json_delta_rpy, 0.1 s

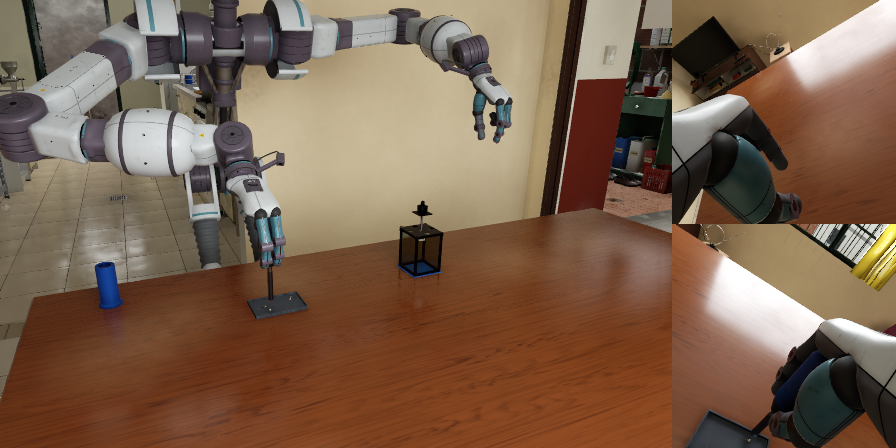R 705 -67 127, 16 3 -99, 99 -2 16, 17, tips 21 37 153, 33 75 154, 8 74 155. L 477 648 295, 0 0 -100, -98 -18 0, 19, tips 21 -31 153, 23 -85 155, 8 -54 93. Base. Camera 1620 -302 522, -87 36 -33, 39 92 0

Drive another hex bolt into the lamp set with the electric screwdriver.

{"right": {"position": {"x": -0.2, "y": 0.0, "z": -2.2}, "grip": 0.02}, "left": {"grip": 0.15}}
